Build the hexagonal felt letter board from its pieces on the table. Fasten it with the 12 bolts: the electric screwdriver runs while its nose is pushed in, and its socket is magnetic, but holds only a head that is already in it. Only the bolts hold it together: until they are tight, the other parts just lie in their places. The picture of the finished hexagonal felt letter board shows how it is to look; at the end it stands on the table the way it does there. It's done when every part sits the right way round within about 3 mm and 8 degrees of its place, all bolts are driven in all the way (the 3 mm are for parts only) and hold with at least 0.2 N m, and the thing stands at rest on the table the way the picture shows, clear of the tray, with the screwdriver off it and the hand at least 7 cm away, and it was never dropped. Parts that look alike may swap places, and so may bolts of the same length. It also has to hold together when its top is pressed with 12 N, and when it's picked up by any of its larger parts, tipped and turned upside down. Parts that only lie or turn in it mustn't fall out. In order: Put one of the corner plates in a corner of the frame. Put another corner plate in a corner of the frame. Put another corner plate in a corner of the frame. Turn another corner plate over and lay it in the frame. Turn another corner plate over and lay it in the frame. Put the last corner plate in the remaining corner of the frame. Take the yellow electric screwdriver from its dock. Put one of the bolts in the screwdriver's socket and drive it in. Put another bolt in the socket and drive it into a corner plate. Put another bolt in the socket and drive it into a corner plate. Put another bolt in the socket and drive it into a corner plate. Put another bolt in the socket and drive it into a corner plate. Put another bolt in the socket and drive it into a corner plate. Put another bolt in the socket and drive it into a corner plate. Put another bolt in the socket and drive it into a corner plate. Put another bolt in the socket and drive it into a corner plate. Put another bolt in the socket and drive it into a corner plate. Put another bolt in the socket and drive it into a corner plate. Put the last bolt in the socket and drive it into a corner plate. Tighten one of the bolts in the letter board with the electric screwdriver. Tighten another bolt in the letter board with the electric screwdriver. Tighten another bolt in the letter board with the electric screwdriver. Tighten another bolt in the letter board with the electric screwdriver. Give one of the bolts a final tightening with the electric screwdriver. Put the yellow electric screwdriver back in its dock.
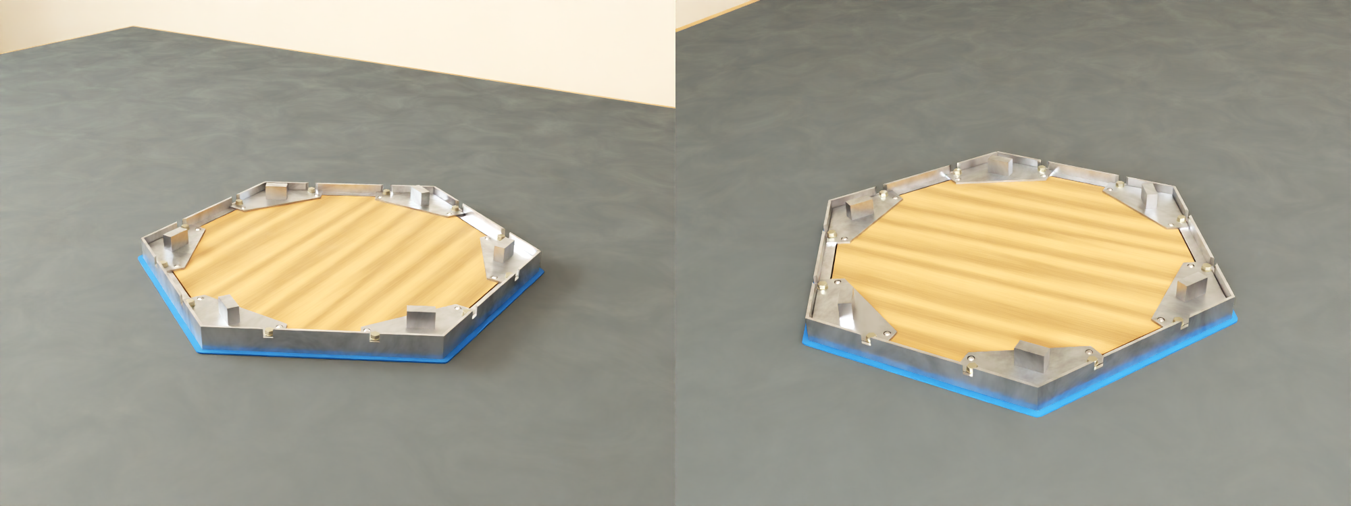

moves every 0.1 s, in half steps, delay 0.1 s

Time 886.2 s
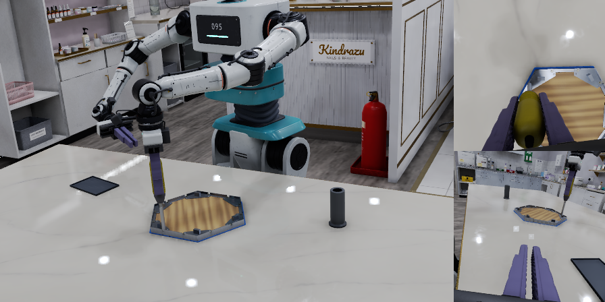C519 R403654730557523421419500442008e400585826 L438640593502600500486500599034e506571634

L499496499
L499494499
L499490499
L499488499
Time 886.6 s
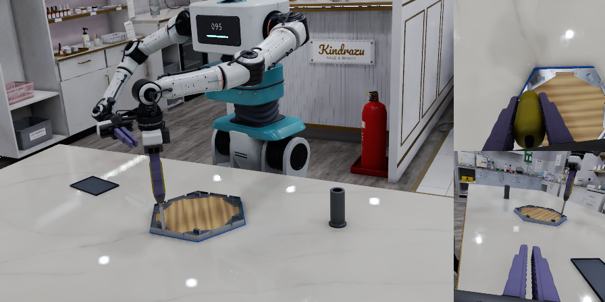C519 R403654730557523421419500442008e400585826 L438640593502600500486500599034e505571634

L499488499
L500492500
L500490500
hold
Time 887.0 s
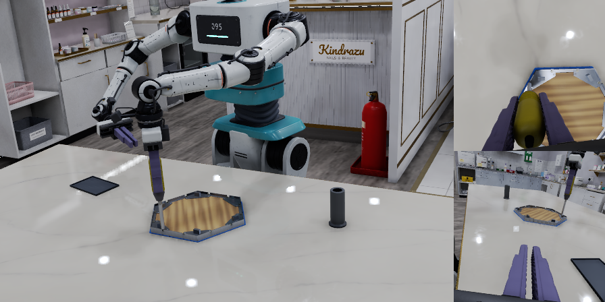C519 R403654730557523421419500442008e400585826 L438638593501600500486500599034e506570633

hold
hold
hold
hold
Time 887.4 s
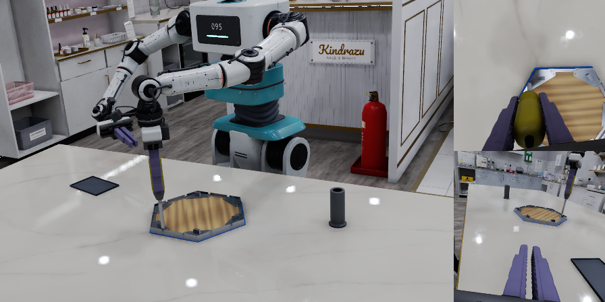C519 R403654730557523421419500442008e400585826 L438638593501600500486500599034e506570633

hold
hold
hold
hold
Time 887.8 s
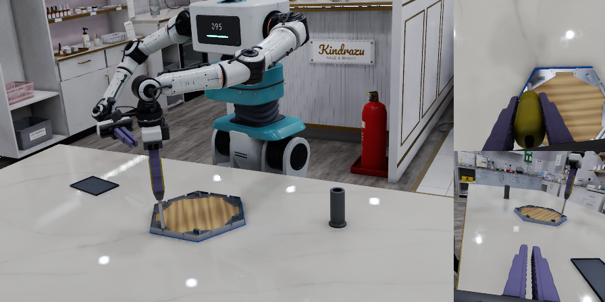C519 R403654730557523421419500442008e400585826 L438638593501600500486500599034e506570633

hold
hold
hold
hold
